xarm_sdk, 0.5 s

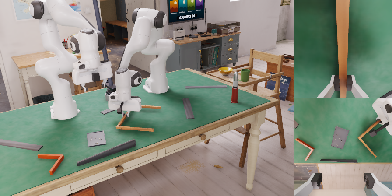R 480 -288 301, 0 0 -100, 0 100 0, 80. L 357 -73 34, 1 -1 -100, -71 -71 0, 11. Camera 1823 -744 797, -81 45 -38, 51 86 -5
right.set_servo_cartesian([480.3, -287.9, 301.0, 180.0, 0.1, -180.0])
right.set_gripper_position(850)
left.set_servo_cartesian([356.7, -72.8, 33.7, 179.9, -0.5, -44.9])
left.set_gripper_position(121)

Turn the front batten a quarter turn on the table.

right.set_servo_cartesian([480.2, -287.9, 301.0, 180.0, 0.1, -180.0])
left.set_servo_cartesian([357.6, -73.2, 38.1, 180.3, -0.1, -44.4])
left.set_gripper_position(5)
